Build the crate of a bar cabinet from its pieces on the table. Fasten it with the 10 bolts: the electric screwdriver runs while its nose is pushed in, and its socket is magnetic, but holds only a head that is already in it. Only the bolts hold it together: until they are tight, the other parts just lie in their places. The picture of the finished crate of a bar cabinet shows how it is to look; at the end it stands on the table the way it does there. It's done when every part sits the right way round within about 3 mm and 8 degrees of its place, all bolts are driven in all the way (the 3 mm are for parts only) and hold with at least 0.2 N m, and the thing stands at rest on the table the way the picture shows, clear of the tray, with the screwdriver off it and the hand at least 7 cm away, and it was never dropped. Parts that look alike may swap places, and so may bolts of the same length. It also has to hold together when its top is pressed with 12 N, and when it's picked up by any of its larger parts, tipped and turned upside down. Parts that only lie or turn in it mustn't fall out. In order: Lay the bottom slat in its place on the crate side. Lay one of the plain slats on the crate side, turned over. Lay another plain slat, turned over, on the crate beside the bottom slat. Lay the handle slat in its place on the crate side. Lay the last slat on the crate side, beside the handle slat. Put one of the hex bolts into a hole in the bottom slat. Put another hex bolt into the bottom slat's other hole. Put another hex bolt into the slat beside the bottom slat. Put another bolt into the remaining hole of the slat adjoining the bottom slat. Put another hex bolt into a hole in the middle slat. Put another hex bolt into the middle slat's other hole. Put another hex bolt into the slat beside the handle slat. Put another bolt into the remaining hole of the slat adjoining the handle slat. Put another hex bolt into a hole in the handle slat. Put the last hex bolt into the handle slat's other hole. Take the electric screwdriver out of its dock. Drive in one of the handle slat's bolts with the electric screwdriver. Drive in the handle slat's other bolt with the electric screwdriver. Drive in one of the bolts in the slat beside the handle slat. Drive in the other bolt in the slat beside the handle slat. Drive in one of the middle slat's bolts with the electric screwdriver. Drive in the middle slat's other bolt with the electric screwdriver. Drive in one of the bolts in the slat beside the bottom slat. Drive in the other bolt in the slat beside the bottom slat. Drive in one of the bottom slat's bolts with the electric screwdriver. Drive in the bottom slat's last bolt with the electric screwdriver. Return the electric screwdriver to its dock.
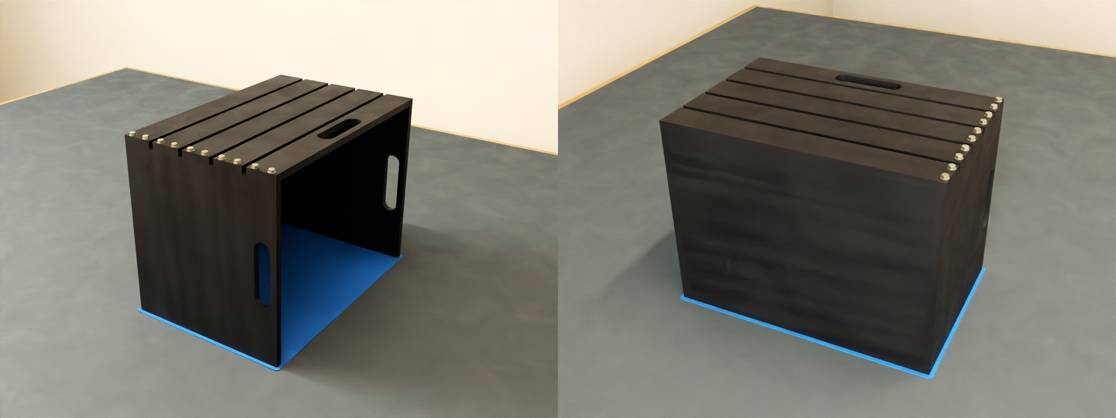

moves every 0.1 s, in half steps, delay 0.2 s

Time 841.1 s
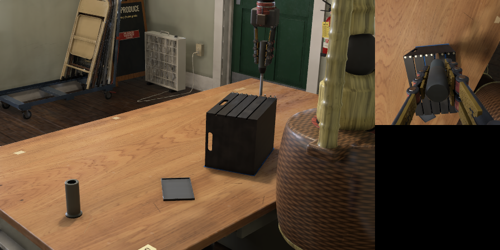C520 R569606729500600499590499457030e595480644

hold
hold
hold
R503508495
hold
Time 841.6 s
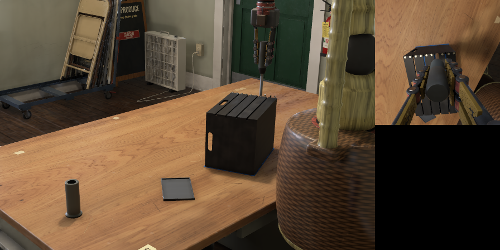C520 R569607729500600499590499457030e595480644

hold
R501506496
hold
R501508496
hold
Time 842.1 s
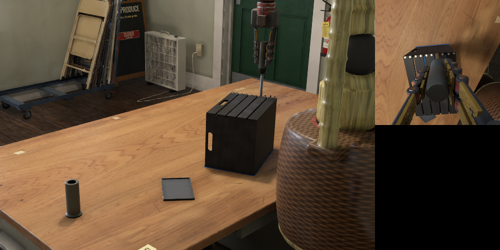C520 R569607729500600499590500457030e595480645

hold
hold
hold
R501508494
hold
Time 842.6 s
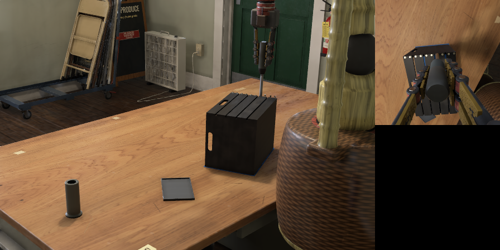C520 R569607729500600499590499457030e595480645

hold
hold
hold
hold
hold
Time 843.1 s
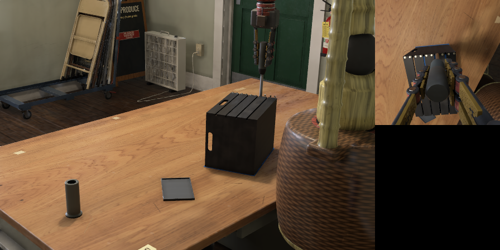C520 R569607729500600499590499457030e595480645

R503508497
hold
hold
R501508494
hold
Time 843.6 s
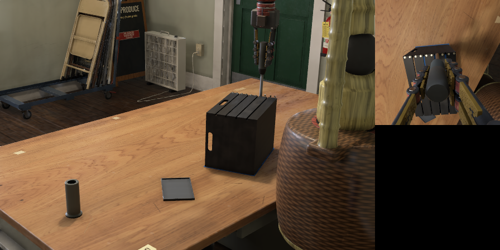C520 R569607729500600499590499457030e595480645

hold
hold
hold
hold
hold
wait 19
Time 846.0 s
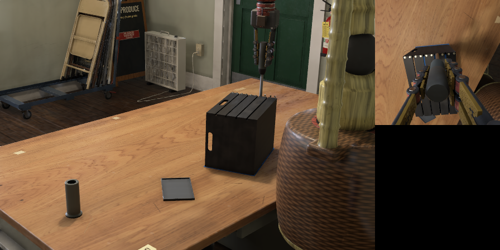C520 R569607729500600499590499457030e594480645

hold
hold
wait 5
R503504497
R503496497
R502488498
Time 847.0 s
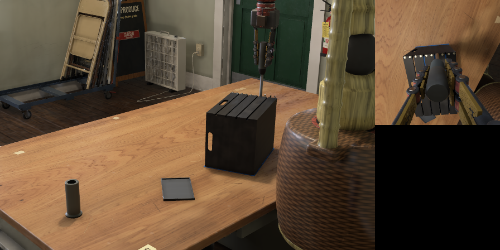C520 R569607729500600499590499457030e594480645

R500486498
R501482496
R501476496
R505476495
R512482491
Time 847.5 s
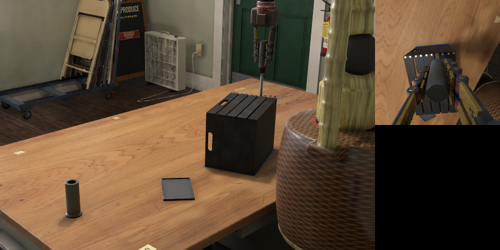C520 R569606729500600498590499457030e595480644

R517488489
R517494489
R512498491
R506500493
R501500496
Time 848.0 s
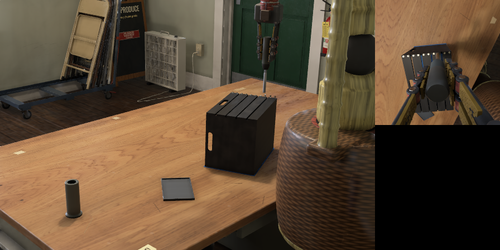C520 R573603727500600499590499457030e597478642

R501498496
hold
hold
hold
hold
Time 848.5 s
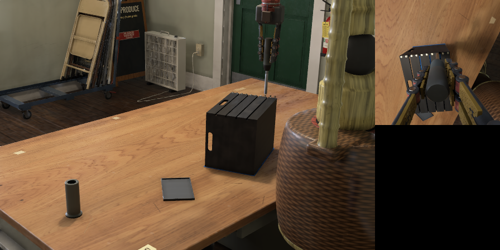C520 R573603727501600499590499457030e597478641

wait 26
R498496498
R498498498
R500500498
R500500498
R501500496
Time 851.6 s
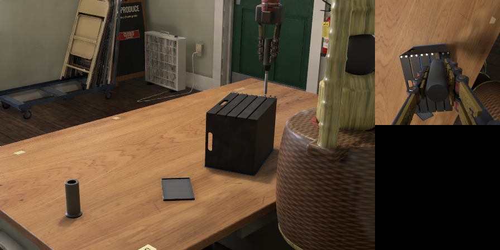C520 R573604727501600499590499457030e597478642

R501500496
R501500494
R501502496
R501504496
hold
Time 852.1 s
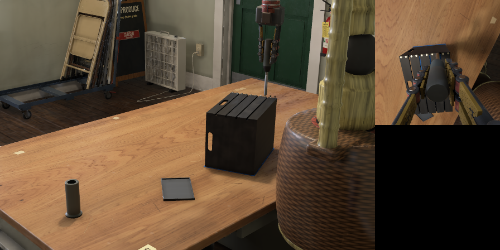C520 R573604727500600499590499457030e597478642

hold
hold
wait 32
R501504496
hold
R501506496
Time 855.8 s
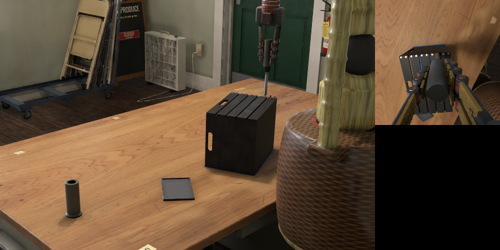C520 R573605727500600499590499457030e597478642

R501506496
hold
hold
R501504496
R501506494
